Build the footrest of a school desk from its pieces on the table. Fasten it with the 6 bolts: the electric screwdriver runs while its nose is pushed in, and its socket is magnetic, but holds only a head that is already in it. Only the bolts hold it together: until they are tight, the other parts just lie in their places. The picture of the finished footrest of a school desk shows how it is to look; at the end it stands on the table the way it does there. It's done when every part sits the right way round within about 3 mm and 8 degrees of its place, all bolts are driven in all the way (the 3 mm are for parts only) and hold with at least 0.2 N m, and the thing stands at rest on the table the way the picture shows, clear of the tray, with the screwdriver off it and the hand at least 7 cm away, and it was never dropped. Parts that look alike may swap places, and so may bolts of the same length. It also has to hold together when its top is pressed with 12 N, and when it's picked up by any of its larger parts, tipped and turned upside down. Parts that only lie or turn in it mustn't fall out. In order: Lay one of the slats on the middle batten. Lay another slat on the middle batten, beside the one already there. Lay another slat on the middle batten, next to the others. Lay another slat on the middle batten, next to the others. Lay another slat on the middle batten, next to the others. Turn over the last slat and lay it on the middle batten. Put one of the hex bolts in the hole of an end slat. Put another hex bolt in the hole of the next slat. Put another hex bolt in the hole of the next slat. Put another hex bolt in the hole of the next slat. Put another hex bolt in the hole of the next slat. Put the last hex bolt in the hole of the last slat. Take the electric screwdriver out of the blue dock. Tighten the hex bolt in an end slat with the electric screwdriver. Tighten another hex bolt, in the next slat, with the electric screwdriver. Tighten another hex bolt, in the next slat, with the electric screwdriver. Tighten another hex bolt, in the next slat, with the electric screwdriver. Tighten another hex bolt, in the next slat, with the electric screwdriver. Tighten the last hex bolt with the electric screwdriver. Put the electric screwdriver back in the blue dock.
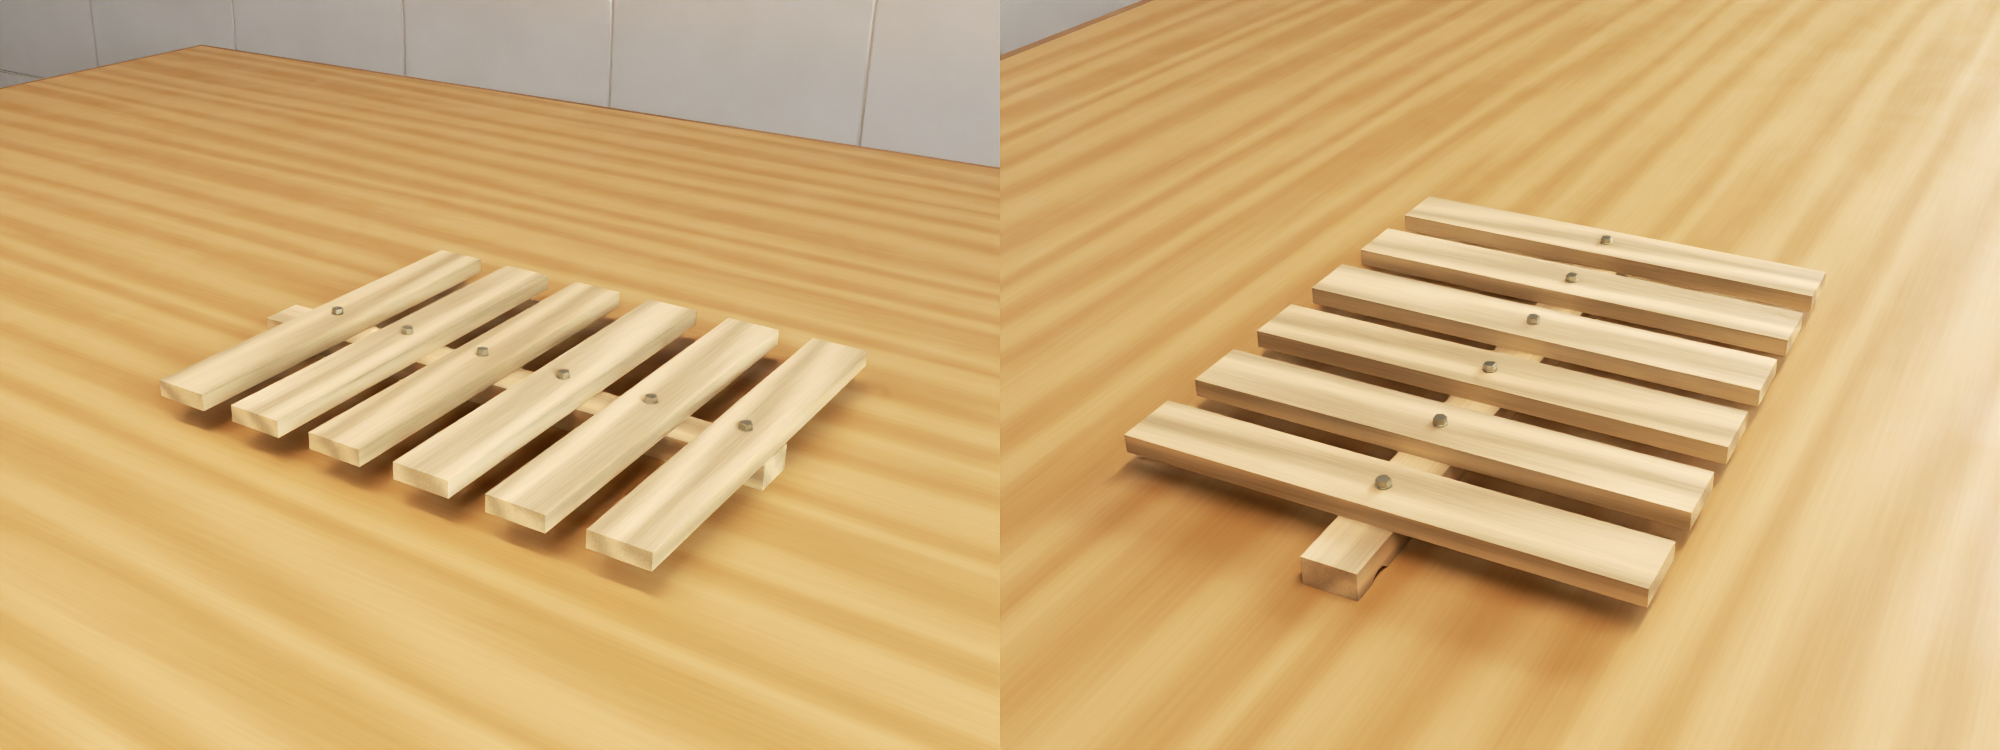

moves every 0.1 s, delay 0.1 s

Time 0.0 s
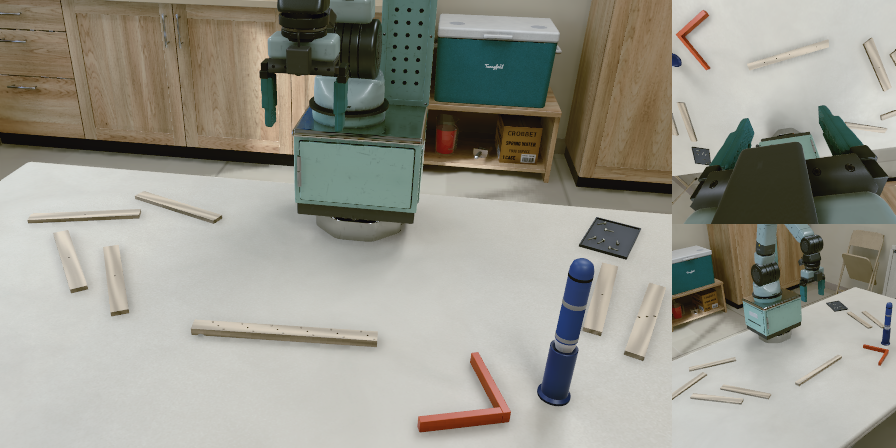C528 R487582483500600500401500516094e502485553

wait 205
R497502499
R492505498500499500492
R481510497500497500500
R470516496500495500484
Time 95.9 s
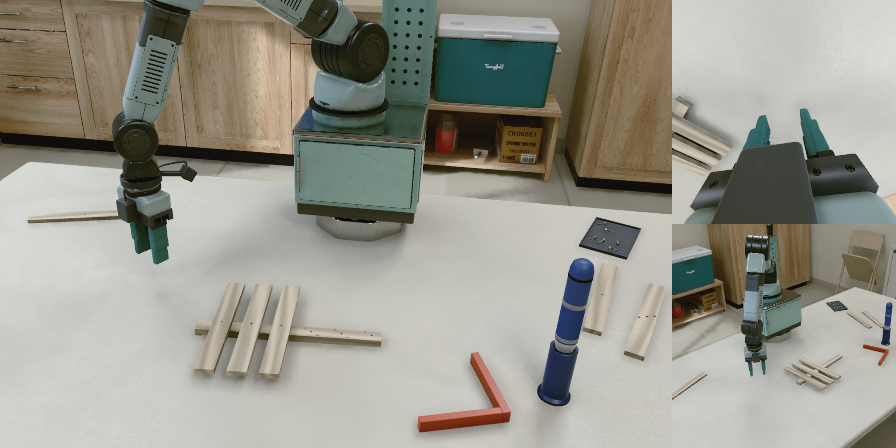C528 R411655511500600500428500570045e446524525

R458502540500514500500e478509520
R459503540500515500503
R460503540500514501500
R462504541500514501500
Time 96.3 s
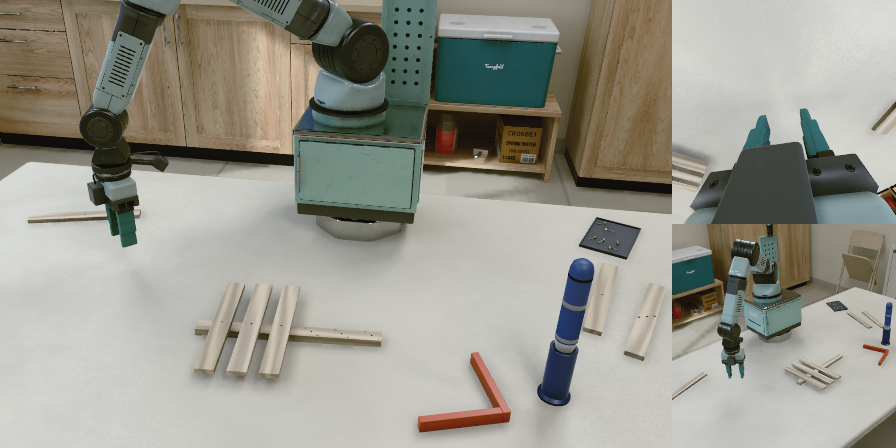C528 R396656526500600500442500582045e439527531

R463504541500514500496
R463504543500515500500
R464503543500514500500
R465504546500514500500
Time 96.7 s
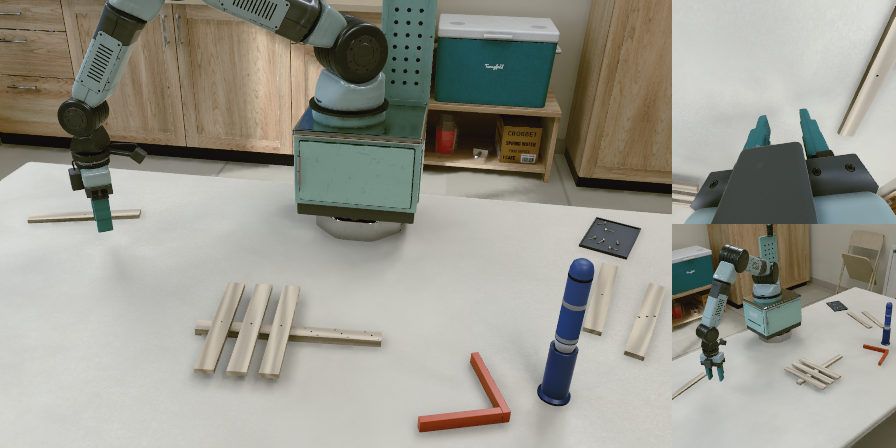C528 R379657545500600500462500593044e429534543

R467505546500514500500
R470506545500513501500
R472507544501513501500
R477509536501510500500
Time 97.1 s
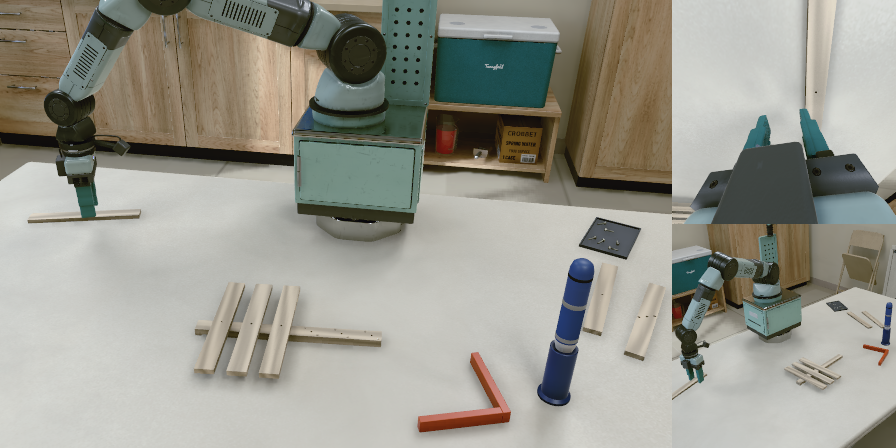C528 R368659561500600500478500598044e423540551

R484511524500507500500
R490511514500504500500
R495509507500502501500
R498506501
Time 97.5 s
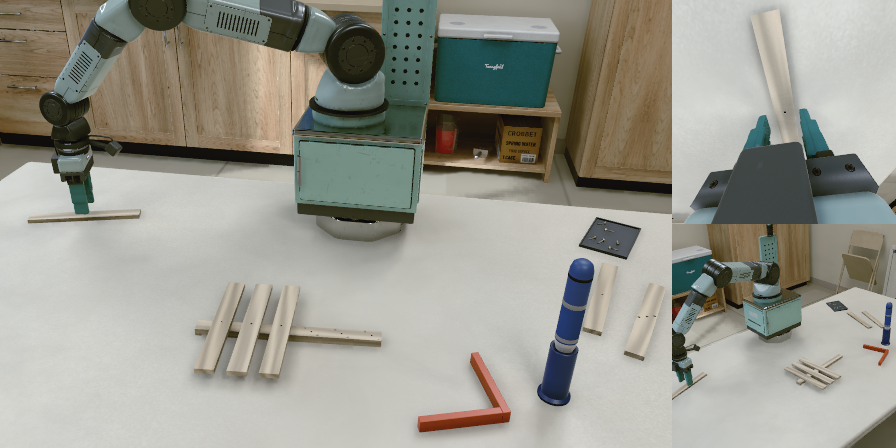C528 R361663571500600500487500599044e419548558

hold
R500500499500500500500
R500500500
hold
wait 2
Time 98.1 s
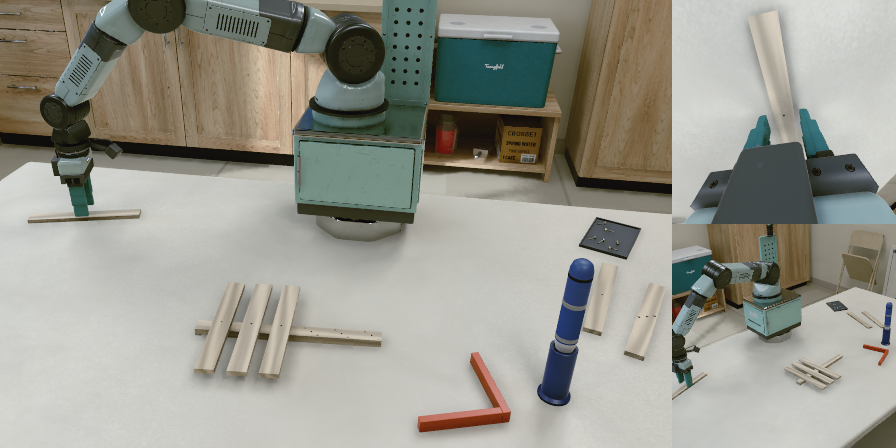C528 R361664571500600500488500599044e419549558

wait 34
R500502500
R499506500
R499509500
R499511501
R499509501
